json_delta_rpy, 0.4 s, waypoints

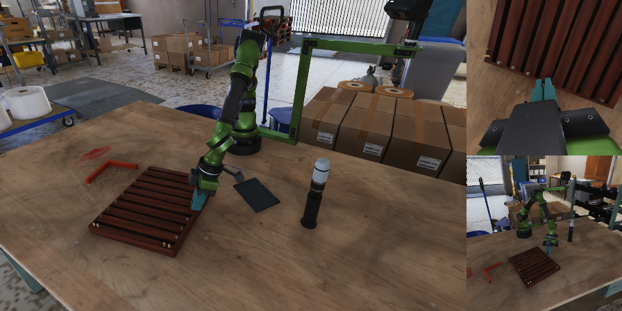R 454 91 58, 23 -25 -94, -73 -69 0, 6. Camera 871 459 586, -72 -42 -54, -51 86 1

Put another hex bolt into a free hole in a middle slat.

{"arm": {"position": {"x": 0.4, "y": 0.6, "z": -5.9}, "rotation": {"roll": 0.0, "pitch": 0.0, "yaw": 0.1}, "grip": 0.00}}
